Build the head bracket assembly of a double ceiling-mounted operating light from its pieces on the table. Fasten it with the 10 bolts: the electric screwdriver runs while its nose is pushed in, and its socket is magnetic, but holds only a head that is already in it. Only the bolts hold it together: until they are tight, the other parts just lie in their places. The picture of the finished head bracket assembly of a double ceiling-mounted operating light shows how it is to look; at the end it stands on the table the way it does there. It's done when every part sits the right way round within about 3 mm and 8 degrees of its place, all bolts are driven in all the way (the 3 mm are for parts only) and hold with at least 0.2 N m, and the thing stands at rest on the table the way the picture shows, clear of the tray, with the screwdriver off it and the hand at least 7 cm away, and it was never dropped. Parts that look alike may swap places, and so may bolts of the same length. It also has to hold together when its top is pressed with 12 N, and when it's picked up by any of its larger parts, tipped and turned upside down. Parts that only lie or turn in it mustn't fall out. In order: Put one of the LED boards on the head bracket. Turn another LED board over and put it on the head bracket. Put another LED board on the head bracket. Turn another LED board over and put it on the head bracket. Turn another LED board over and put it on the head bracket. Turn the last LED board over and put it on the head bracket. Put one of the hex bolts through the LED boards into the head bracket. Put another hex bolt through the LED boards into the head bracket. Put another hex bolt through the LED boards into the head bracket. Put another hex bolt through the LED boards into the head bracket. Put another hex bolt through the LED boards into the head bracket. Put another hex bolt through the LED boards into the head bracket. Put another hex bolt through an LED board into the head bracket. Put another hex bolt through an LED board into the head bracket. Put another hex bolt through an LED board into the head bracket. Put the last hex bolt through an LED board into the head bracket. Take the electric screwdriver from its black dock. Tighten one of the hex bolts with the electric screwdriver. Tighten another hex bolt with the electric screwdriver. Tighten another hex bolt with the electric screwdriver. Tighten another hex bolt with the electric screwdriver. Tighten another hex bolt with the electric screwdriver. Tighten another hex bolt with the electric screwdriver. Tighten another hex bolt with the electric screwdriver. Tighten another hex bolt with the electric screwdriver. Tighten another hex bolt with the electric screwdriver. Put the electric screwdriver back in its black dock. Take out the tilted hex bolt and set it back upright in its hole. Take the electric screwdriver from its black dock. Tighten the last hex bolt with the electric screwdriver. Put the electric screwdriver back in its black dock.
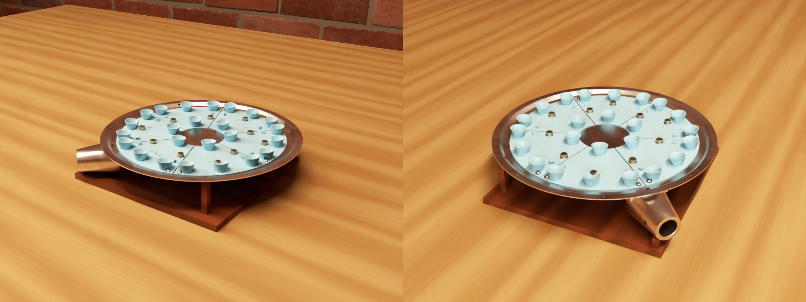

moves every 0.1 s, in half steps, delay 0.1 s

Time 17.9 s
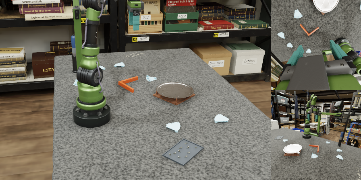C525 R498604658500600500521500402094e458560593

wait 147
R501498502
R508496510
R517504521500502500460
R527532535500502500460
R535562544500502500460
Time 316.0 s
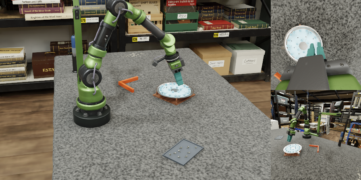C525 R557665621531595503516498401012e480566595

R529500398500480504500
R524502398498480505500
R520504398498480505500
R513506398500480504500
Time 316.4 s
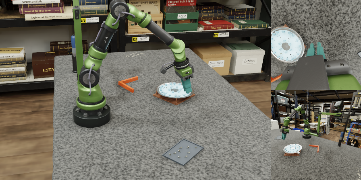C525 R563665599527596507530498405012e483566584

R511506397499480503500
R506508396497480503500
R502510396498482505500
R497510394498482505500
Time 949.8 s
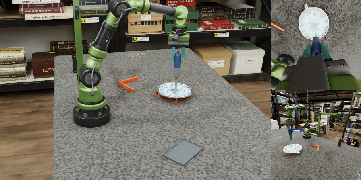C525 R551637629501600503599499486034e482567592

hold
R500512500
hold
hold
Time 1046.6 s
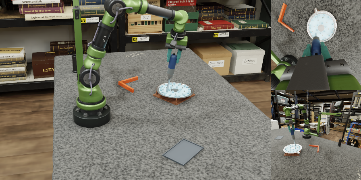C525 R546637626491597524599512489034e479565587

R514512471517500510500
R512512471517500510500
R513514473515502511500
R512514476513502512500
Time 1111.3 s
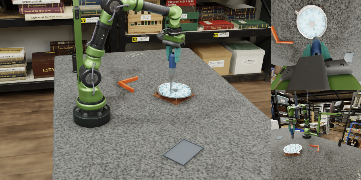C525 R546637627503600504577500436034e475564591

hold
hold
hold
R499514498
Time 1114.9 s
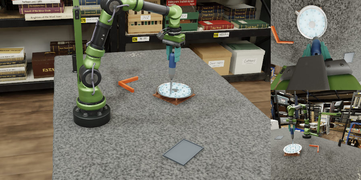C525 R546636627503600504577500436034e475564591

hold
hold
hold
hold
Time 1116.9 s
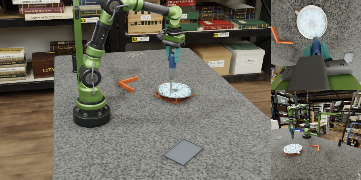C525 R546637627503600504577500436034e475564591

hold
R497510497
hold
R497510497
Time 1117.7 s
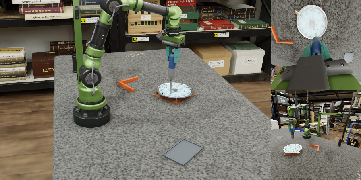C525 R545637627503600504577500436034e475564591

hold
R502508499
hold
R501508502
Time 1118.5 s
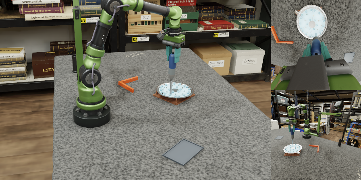C525 R545637627503600504577500436034e475564591

hold
hold
hold
hold
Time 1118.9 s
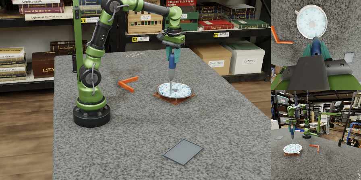C525 R546637627503600504577500436034e475564591

hold
hold
hold
hold
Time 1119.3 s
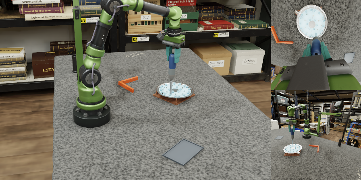C525 R546637627503600504577500436034e475564591

hold
R499508498
hold
hold
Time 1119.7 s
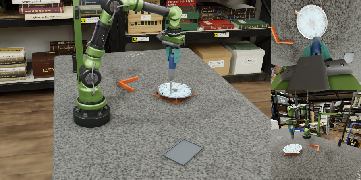C525 R545637627503600504577500436034e475564591

hold
hold
hold
hold
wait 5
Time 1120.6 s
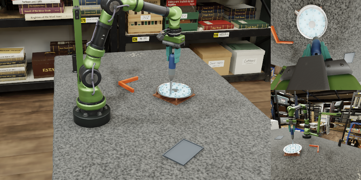C525 R545637627503600504577500436034e475564591

hold
hold
hold
hold
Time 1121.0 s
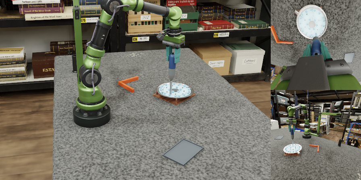C525 R545637627503600504577500436034e475564591

R500504500
R500500500
R499500498
R499500498
hold
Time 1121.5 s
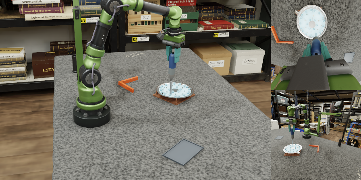C525 R546637627503600504577500436034e475564591

hold
hold
hold
hold
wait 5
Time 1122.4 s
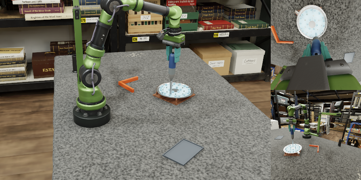C525 R545637627503600504577500436034e475564591

hold
hold
hold
hold
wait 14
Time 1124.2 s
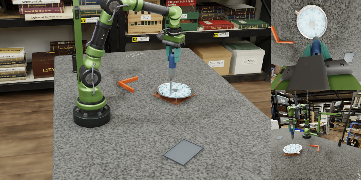C525 R545637627503600504577500436034e475564591

hold
hold
hold
hold
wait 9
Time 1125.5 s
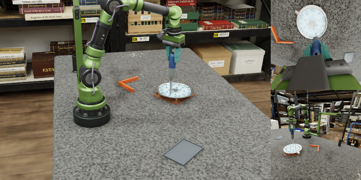C525 R545637627503600504577500436034e475564591

hold
hold
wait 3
R500502500
R500502506496500500500
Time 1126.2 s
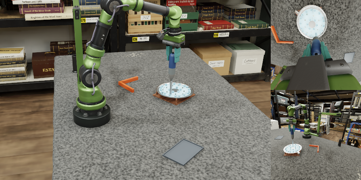C525 R545637627503600504577500436034e475564591

R499500513490500502500
R501502523486498501500
R501502530481498501500
R501504534479500502500
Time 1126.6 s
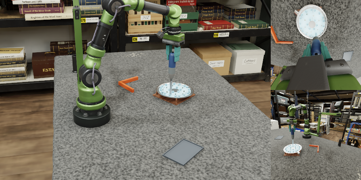C525 R546637629503600498577497436034e477565593

R501504534481500501500
R500506532481500501500
R500508532481500501500
R502508532481500501500
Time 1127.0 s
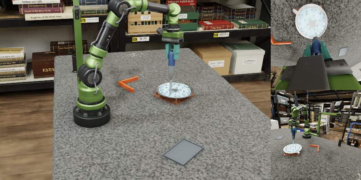C525 R546638637502598481577487438034e483569601

R501510530483500500500
R501512530482500498500
R499512530482500498500
R500512528485500500500
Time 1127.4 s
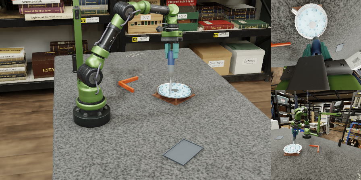C525 R546640643501594466577478441034e488575610

R503510523487502499500
R502504516491502499500
R502496510
R503486503
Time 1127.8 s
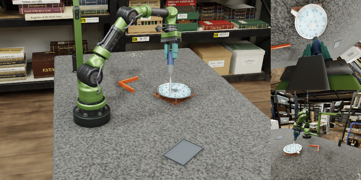C525 R546642648501590456576471443034e491581618

R508476499503502501500
R521468487511508500500
R535468475521516498500
R544470465525522497500
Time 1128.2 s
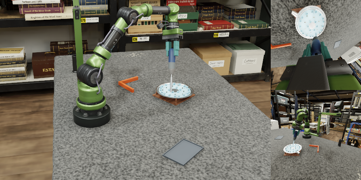C525 R548637648500592460575473439034e492581617

R546474458526524496500
R542480455528524493500
R539484457527526492500
R532488457527526492500
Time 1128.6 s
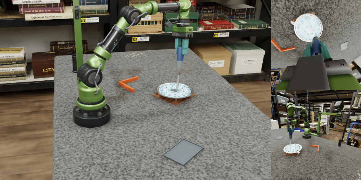C525 R558632639498598480562486423034e494578607

R527492459526526490500
R519500467520522492500
R511506478513516495500
R506506489507510497500
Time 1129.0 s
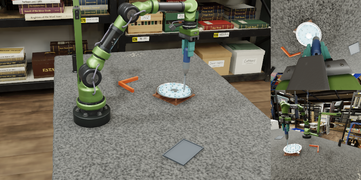C525 R564631631502600499546498411034e492573598

hold
hold
hold
hold
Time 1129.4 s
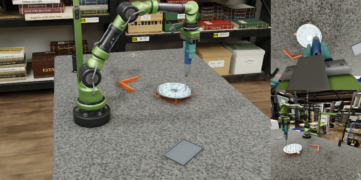C525 R565632629504600502542500409034e491572596

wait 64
R496502500
R490506496496498501500
R484508493
R487508494496500501500
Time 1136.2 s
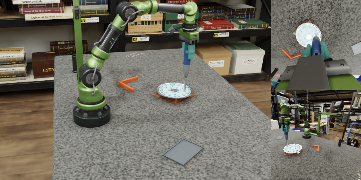C525 R563633629503600500543499410034e491572596

R492504497
hold
hold
R500498500
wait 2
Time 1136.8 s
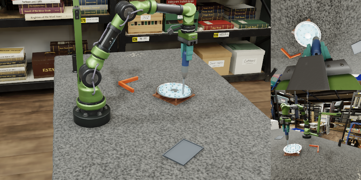C525 R562634628503600499542498409034e489571596

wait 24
R501498502
R501498504498500501500
hold
hold
hold
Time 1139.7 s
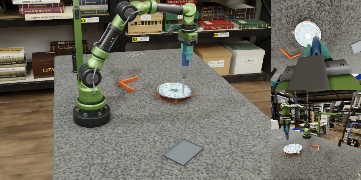C525 R562634628502600499542498409034e490572597

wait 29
R500500500
R500502500
R498504501
R498504501
R500504500
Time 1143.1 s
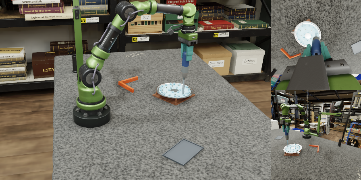C525 R562635628502600499542498409034e490571597

hold
hold
hold
hold
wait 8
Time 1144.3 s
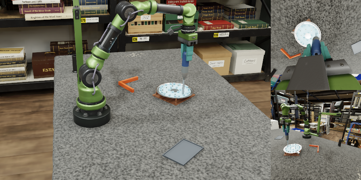C525 R562635628502600498542498409034e490572597

hold
hold
hold
hold
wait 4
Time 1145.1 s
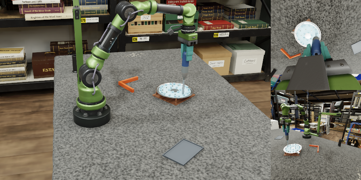C525 R562635628502600499542498409034e490571597

hold
hold
hold
hold
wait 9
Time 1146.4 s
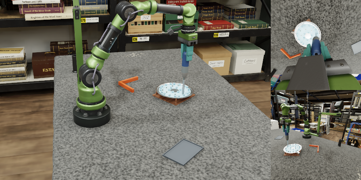C525 R562635628503600499542498409034e490571597

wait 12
R500502500
R500500500
R500496500
R498492501
R500488500
R500484500
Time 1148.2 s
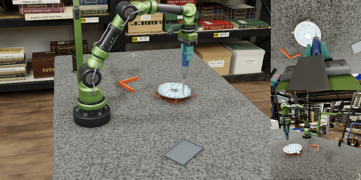C525 R562635629502600498542498409034e490572597

R506486500502500499500
R513490501506500498500
R514496499506500498500
hold
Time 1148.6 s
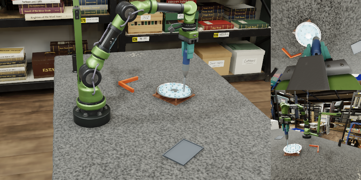C525 R563632629503600500542499409034e490572596

hold
hold
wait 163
R499504503495500504500
R496512506491500510500
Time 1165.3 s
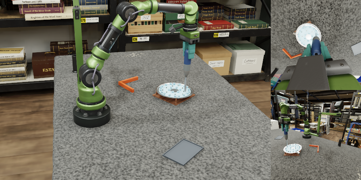C525 R564632628503600501542500409034e491572596

R496510506492500507500
R499502503497500503500
hold
hold
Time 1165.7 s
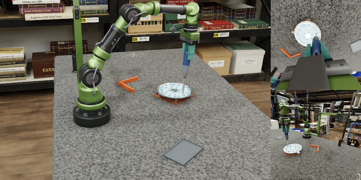C525 R564634629498600497543498410034e494574598

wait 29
R502500499
hold
hold
hold
hold
hold
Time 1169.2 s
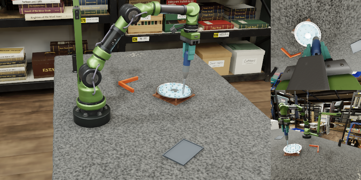C525 R564635629498600497543498410034e494574598

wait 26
R500500500
R500502500
R500504500
R500504500
hold
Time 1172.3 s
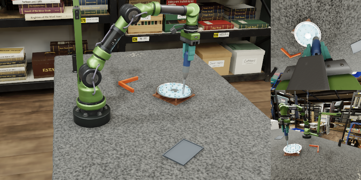C525 R564635629498600497543498410034e494574598

hold
R500502500
hold
hold
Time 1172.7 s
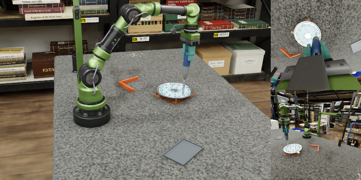C525 R564635629498600497543498410034e494575599

hold
hold
hold
hold
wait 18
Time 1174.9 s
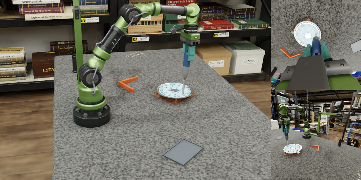C525 R564635629498600496543498410034e494575599

hold
hold
hold
hold
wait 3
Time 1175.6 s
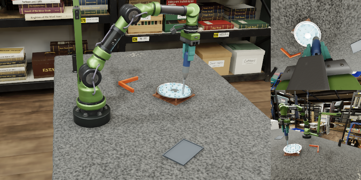C525 R564636629498600496543498410034e494575599

hold
hold
hold
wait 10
R500500500501496497500
